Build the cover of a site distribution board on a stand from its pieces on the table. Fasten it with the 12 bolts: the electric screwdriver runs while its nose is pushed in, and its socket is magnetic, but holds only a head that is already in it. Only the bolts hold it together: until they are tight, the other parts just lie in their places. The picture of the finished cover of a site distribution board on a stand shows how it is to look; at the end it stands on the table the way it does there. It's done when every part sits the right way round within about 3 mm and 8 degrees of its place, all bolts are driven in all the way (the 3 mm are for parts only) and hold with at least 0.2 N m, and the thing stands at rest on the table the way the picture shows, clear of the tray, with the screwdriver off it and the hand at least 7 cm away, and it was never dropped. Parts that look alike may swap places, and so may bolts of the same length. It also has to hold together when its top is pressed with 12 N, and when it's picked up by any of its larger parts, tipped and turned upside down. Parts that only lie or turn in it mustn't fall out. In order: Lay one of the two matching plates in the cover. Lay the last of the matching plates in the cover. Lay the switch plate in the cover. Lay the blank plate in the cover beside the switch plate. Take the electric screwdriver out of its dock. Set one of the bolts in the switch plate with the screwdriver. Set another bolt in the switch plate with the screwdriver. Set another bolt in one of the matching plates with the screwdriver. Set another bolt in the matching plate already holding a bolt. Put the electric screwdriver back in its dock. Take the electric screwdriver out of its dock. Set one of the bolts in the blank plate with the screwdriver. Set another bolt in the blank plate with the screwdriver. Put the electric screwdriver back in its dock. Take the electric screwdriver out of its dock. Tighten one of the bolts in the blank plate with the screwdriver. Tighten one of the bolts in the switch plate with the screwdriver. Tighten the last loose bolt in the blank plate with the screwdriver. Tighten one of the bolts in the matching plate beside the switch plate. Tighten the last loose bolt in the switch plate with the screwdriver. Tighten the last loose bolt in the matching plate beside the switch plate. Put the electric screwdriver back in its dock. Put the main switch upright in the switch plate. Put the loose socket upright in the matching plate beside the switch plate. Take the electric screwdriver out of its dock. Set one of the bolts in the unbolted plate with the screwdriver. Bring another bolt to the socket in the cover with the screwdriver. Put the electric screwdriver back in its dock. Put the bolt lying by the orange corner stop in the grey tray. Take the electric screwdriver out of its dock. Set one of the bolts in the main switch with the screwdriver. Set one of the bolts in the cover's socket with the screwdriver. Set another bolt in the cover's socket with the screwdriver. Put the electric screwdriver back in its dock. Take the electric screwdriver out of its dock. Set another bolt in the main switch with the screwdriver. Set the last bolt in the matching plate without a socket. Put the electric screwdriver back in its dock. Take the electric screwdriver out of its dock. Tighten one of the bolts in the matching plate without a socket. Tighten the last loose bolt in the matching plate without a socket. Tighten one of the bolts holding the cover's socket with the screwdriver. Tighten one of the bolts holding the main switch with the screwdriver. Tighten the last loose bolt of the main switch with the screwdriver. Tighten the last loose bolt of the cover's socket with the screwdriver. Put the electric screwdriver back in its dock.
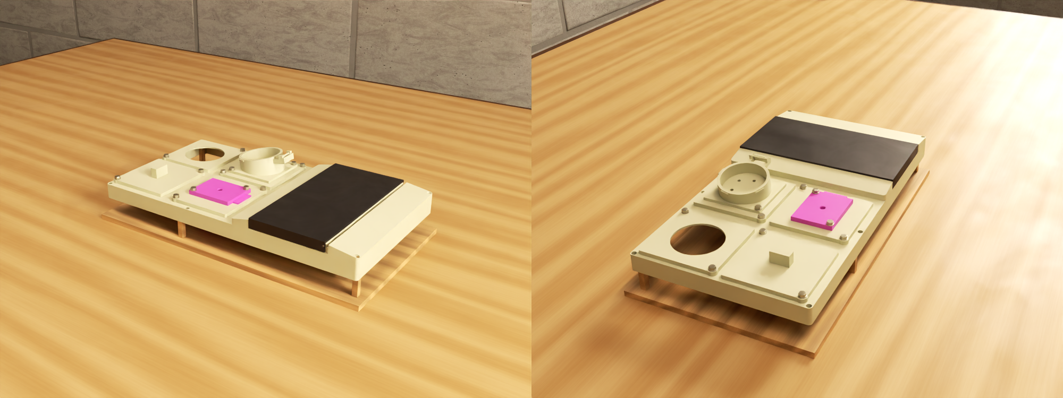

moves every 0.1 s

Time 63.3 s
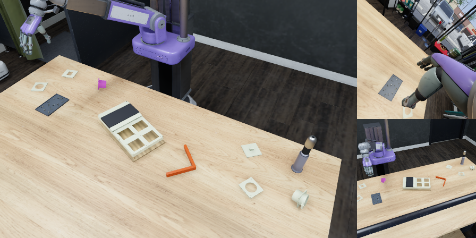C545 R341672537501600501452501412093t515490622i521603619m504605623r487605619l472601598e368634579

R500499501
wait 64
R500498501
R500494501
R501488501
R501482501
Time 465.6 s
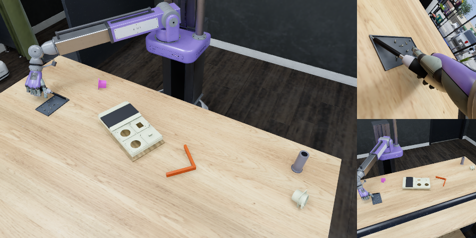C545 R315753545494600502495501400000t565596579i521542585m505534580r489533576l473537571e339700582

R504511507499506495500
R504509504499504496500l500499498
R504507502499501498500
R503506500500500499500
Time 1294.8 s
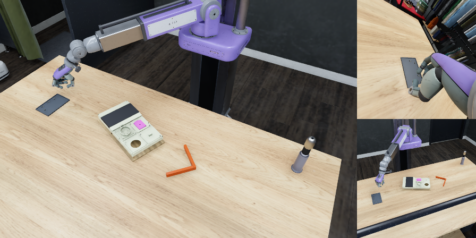C545 R359728530501600500404501471004t518531604i518564604m506536587r491532578l482533570e407675551

R527495490500481500500
R526495490499481499500
R527495491499481499500
R527495491500480499500
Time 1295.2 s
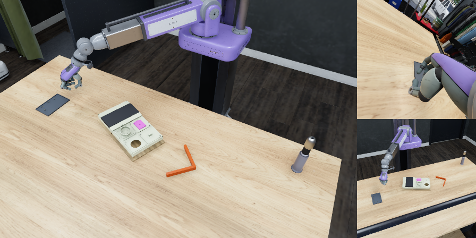C545 R371726526501600500416501446004t518531604i518564604m506536587r491532578l482533570e414673554

R527495491500480500500
R527495491499480499500
R527495491499481499500
R527496491500481499500
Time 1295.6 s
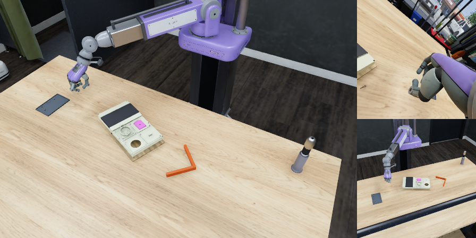C545 R382724521500600500435500424004t518531604i518564604m506536587r491532578l482533570e420671555

R527497492500480499500
R527496492499480499500
R527495491499481499500
R527495490500480499500
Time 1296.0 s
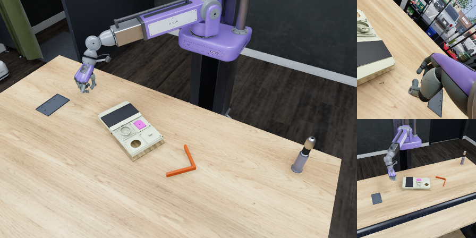C545 R394722518500600500460500408004t518531604i518564604m506536587r491532578l482533570e424670555

R526495490500480499500
R525495490500481499500
R526495491500481499500
R525496492500482499500
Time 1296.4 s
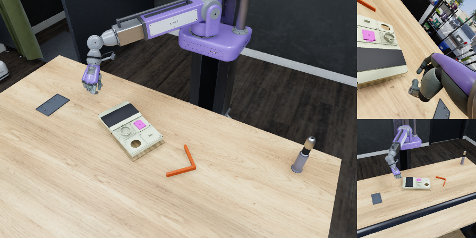C545 R405720513501600500487500401004t518531604i518564604m506536587r491532578l482533570e427668553

R520496493499485499500
R515497494500489499500
R509498497500493499500
R505499499500496500500
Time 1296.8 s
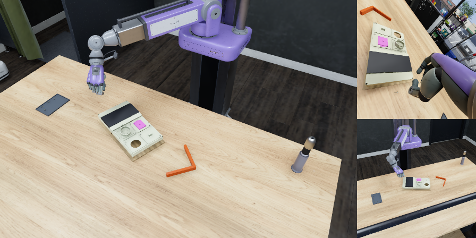C545 R410719511501600500502500400004t518531604i518564604m506536587r491532578l482533570e428667551

R502499500
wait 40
Ri500501501
Rt500497505i498506507
Rt501486513i497518514
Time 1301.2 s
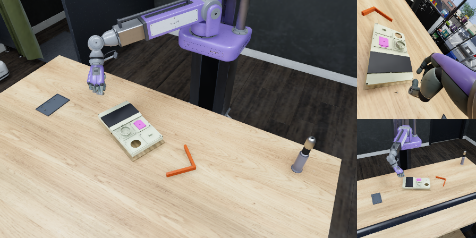C545 R411719511501600500502500400006t518531605i518566607m506536587r491532578l482533570e428667551

Rt499471517i497531513
Rt500469512i499531506
Rt497474505i500518501
Rt498486500i501509498
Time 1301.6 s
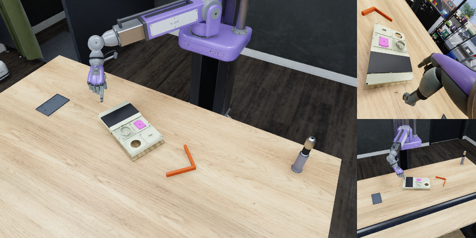C545 R411719511501600500502500400057t517497622i515600619m506536587r491532578l482533570e428667551

Rt498493500
hold
Rt500501500i500499500
R500500501500502500500t500505500i500496501m500500499r500499499
R500501501500504499500t500507501i500495502m500498496r500499496l501499497
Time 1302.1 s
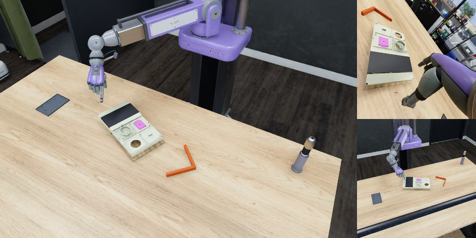C545 R411719511501600500501500400062t515492622i516601619m506536587r491532578l482533570e429667551

R500503501499507499500i500496501m500498496l501499496
R499506502499510498500i500497501m500498496r500499496
R499507502499514498500t500503500i500497501m500498496r500499496l501499496
R498508502499517498500i500499501m500499496r500499496
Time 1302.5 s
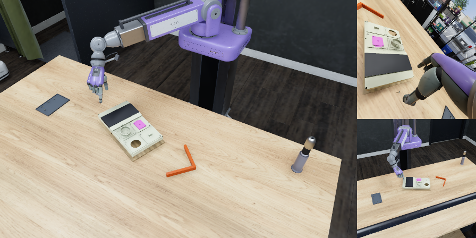C545 R410722512504600499487499401053t515498623i516597621m506534581r491530574l482531565e431669552

R499509503499517498500t500503500i500497501m500499496r500499496l501500497
R500510503499517498500t500504500i500497501m500500497r500499496
R500509502499517498500t500504500i500496501m500500498
R499509502499517498500t500504500m500500498r500500497
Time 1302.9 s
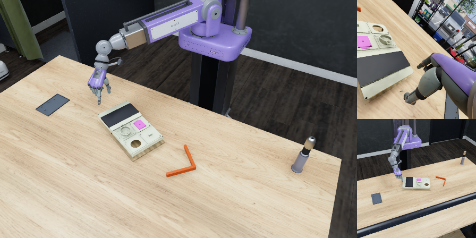C545 R410726512507600496462499408046t515502623i516593622m506533577r492529570l483531562e436673553

R498510502499517498500t500504500i500496501
R499509502499518498500t500504499
R499509502499518498500t500504499i500496500
R499510503499517498500t500504499i500496500
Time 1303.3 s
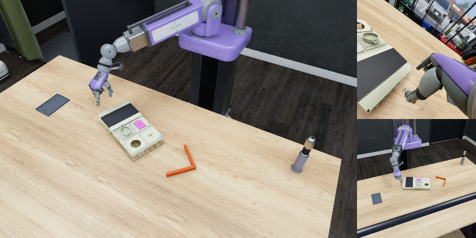C545 R409731513509599493439500421039t516507622i516589622m506533576r492529569l483531562e440677553

R498509503499515498500t500505500i500495501
R498507502499514498500t500508499i500493501
R499505501500511499500t500507500i500493501
R500503501500506499500
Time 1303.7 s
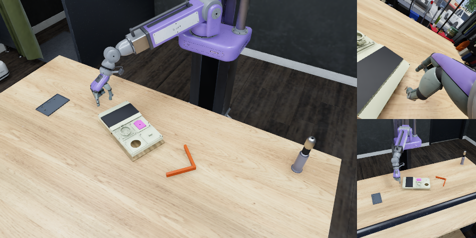C545 R408734514511599490424501435027t516515622i516581623m506533576r492529569l483531562e443680552

R500501501500503500500t500502500r500500498l501500500
Ri499499500
Rt500501499i499499500
Rt500502500i500498500
Rt500502500i500498500
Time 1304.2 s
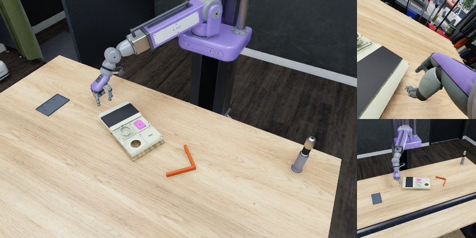C545 R408735514510599490422501437022t516518622i516578623m506533576r492529569l483531561e444680552

Rt500502500i500498500
Rt500502500i500498500
Rt500502500i500498500
Rt500509499i500491499
Ri500491499
Rt500507499
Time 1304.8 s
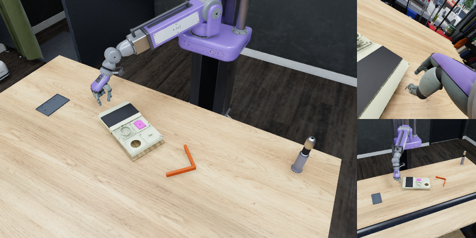C545 R408735514510599490423501437010t516526621i516569623m506533576r492529569l483531561e444680552

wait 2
Rt500501500i500498500
Rt500501500
Rt500502500i500498500
Rt500503500i500498500
